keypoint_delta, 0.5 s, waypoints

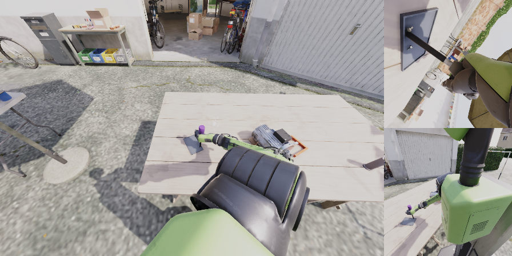R 44 668 545, -36 12 92, -91 15 -38, 0, tips 22 60 120, 15 63 125, 6 39 72, -9 34 65. Base. Head -48 50. Camera 792, 0 77 64, 100 0 0

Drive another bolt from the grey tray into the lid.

R506498492494502499494502498t494521486i506469485m500500496r500503496 B500500500 E500500
